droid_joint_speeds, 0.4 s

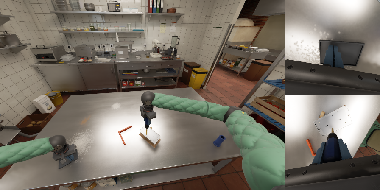R joints 62 42 -72 125 71 -100 139, 591 -101 980, 0 0 -100, -87 -49 0, 32. L joints 75 78 -115 122 63 -59 -109, 501 452 775, 0 0 -100, -31 95 0, 2. Torso joints 757. Camera 149 -8 1533, 81 -11 -58, -13 -99 0

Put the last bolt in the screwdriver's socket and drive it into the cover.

[-0.02, 0.01, -0.01, -0.01, -0.02, 0.01, -0.01, 0.80, 0.00, 0.00, 0.00, 0.00, 0.00, 0.00, 0.00, 1.00, 0.000]
